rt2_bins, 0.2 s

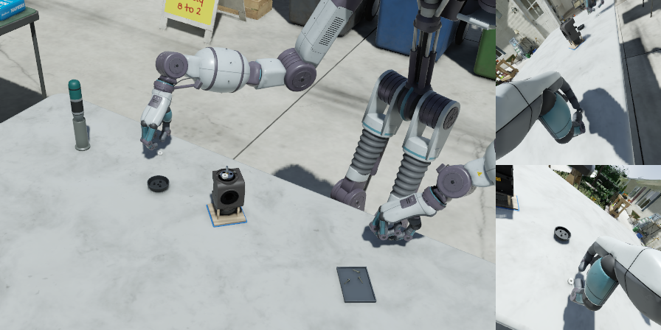R 668 -407 38, 0 0 -100, 94 35 0, 9, tips 25 37 133, 26 80 135, 8 55 93. L 405 314 27, 0 0 -100, -77 64 0, 1, tips 24 -42 134, 28 -71 135, 9 -56 79. Base. Camera 1482 913 1112, -54 -59 -60, -76 64 5

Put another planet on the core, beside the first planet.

0 128 128 128 128 128 128 234 128 128 128 128 128 128 128 128 128 128 128 132 128 128 128 255 128 128 128 128 128 128 128 128 128 128 128 128
